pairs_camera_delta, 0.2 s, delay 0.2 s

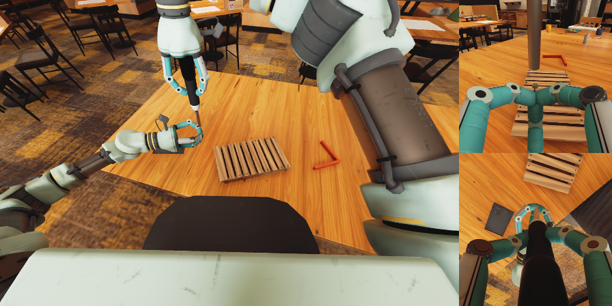R -105 -173 409, -2 60 80, -3 80 -60, 22, tips 0 -17 146, 23 9 146, -13 9 146. L -96 -68 554, 95 -17 25, 30 37 -88, 0, tips 0 8 132, 6 -4 132, -7 -4 132. Base. Camera 599, 0 -58 -81

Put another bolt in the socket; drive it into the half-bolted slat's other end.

R: position x=-2 y=+5 z=+8 rotation rx=+0.1 ry=+0.1 rz=+0.1 grip=-15 thumb thumb_x=+2 thumb_y=+17 thumb_z=-8 index index_x=-30 index_y=-14 index_z=-18 middle middle_x=+23 middle_y=-11 middle_z=-15 | L: position x=-1 y=+0 z=+0 thumb thumb_x=+0 thumb_y=-3 thumb_z=-2 index index_x=-3 index_y=+3 index_z=-3 middle middle_x=+3 middle_y=+3 middle_z=-3 | base forward=+0 left=+0 turn_left=+0.0
